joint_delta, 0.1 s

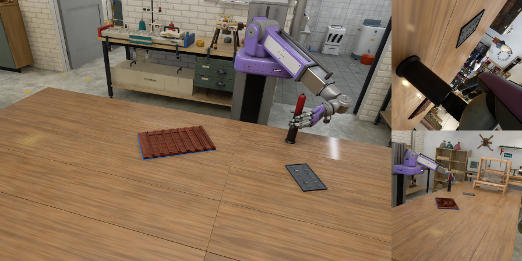R joints -48 69 96 -71 -99 23, 496 202 117, -9 -98 -17, 99 -6 -16, 93, tips 15 -10 122, 21 104 119, 4 105 123, -13 106 120, -28 101 99. Torso joints 655. Base. Camera 1623 38 663, -83 -20 -52, -27 96 5

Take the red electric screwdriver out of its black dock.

R516490486495518505500t500500500i500500500m500499500r500500500l500500500 B500500500
